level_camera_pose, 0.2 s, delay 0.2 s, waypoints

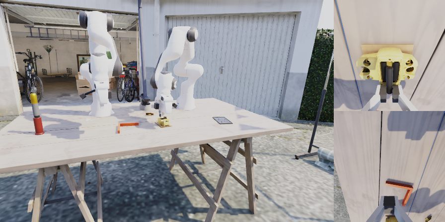R -355 279 1038, 0 100 -1, -42 0 91, 0. L -28 378 1217, -8 100 -4, 43 0 -90, 9. Camera 448, 1 28 96, 100 -2 0
R411570509500600499458500591000 L493595554492600496543500410009

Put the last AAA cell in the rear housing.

R411570509501600500458500591000 L493596554489599495543500410000
